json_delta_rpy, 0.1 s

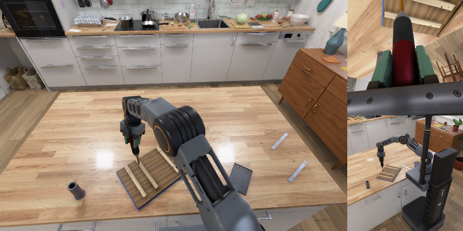R 516 313 219, -22 13 -97, -51 -86 0, 35. Base. Camera 23 161 829, 73 -5 -68, -7 -100 0

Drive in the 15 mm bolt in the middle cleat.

{"arm": {"position": {"x": 0.1, "y": -0.8, "z": -0.6}, "grip": 0.27}}
